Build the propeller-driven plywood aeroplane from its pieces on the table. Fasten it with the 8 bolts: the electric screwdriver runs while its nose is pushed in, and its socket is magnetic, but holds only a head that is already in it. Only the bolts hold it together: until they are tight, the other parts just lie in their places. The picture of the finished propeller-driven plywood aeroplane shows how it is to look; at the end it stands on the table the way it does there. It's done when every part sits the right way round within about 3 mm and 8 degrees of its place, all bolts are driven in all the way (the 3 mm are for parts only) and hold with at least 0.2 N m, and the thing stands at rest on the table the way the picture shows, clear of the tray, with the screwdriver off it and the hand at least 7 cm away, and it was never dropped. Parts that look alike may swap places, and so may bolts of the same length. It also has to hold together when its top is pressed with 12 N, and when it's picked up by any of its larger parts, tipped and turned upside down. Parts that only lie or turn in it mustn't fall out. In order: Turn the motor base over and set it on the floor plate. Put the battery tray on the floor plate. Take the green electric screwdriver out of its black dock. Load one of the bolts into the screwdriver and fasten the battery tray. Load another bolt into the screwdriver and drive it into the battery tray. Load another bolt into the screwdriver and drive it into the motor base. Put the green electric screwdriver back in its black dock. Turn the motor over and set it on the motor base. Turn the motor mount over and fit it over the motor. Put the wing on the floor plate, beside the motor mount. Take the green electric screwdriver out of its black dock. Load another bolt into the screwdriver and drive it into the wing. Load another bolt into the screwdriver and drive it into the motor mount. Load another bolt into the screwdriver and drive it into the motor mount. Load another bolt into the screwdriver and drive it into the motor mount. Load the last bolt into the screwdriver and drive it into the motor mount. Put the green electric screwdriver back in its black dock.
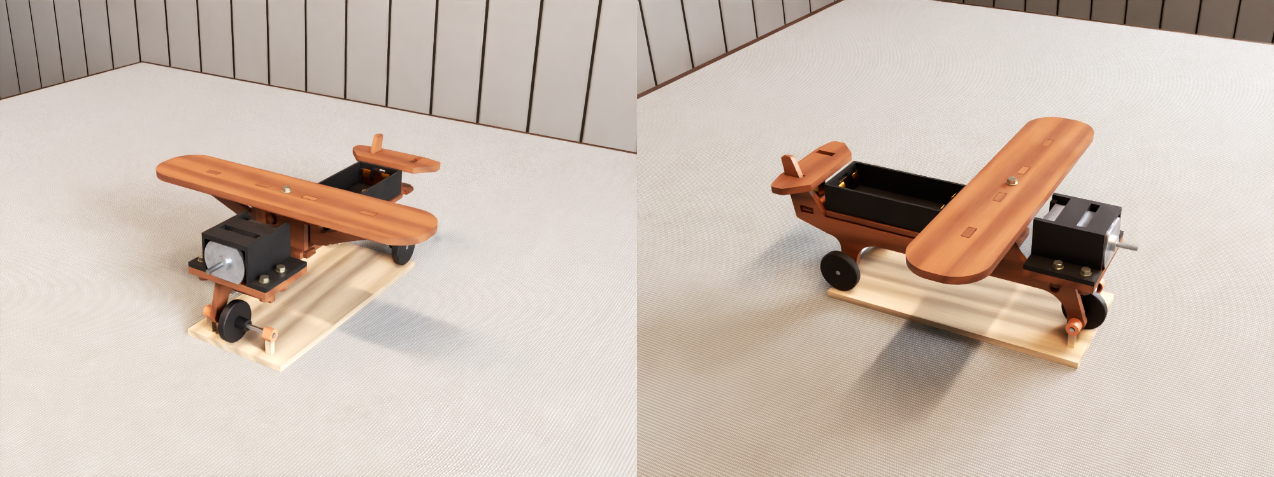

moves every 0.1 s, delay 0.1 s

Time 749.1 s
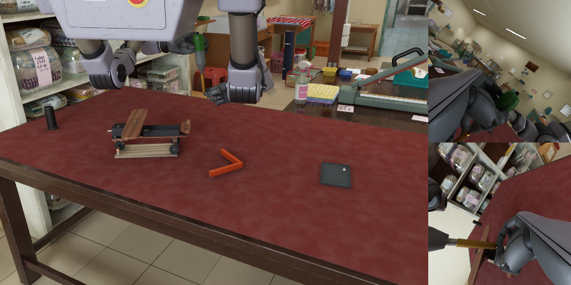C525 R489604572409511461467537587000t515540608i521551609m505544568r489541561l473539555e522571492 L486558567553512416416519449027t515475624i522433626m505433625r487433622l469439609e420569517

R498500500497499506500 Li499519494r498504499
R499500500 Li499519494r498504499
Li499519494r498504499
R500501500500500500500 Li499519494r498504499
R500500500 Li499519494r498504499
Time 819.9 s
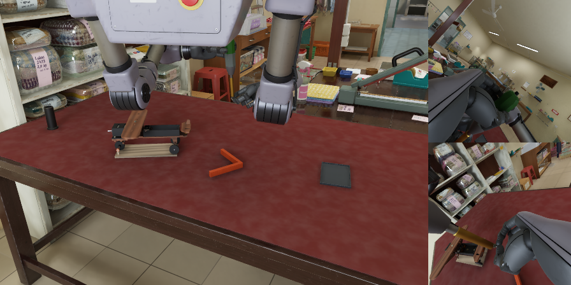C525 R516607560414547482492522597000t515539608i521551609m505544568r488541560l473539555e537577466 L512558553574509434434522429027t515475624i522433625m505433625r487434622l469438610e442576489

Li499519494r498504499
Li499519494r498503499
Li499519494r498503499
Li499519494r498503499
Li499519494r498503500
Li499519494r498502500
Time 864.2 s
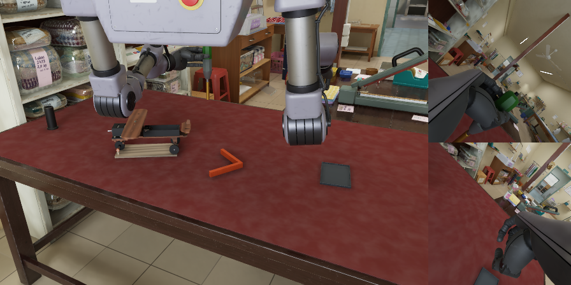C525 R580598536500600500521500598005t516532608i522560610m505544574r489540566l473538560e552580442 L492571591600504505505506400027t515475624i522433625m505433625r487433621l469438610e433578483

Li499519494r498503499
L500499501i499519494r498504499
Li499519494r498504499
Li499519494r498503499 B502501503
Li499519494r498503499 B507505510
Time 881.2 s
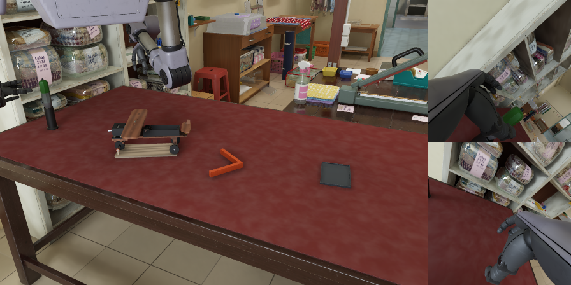C525 R419598644500600500445500584052t515502624i525592625m505544574r489540566l473538560e467580558 L304606607567505574574506433080t515501624i525406626m505406625r485406622l462407607e335575496

hold
Rt500499500
hold
hold
hold
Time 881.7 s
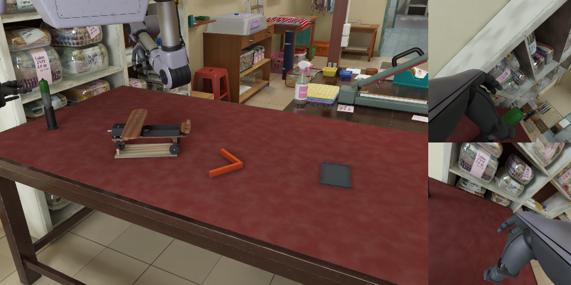C525 R419598644500600500445500584054t515500624i525593626m505544574r489540566l473538560e466580558 L304606607567505574574506433080t515501624i525406626m505406625r485406622l462407607e335575496

hold
hold
hold
hold
hold
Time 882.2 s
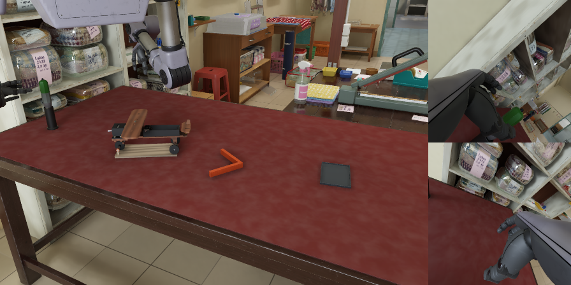C525 R419598644500600500445500584054t515500624i525593626m505544574r489540566l473538560e466580558 L304606607567505574574506433080t515501624i525406626m505406625r485406622l462407607e335575496

done
